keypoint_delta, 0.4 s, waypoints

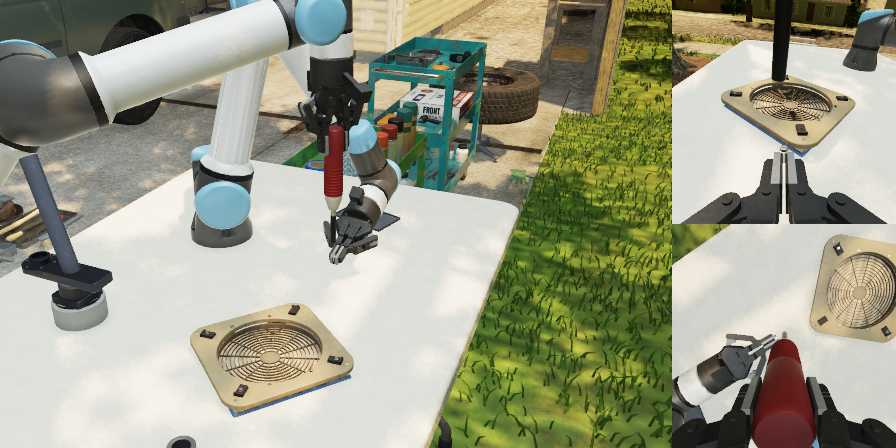R -1 379 1118, 3 100 -3, -80 1 -60, 35. L 11 638 1168, -39 26 -88, -92 -9 38, 2. Camera 732, 0 44 90, 100 -1 0

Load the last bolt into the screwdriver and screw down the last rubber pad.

R500498500493500494507500505 L494508479508483493500479497
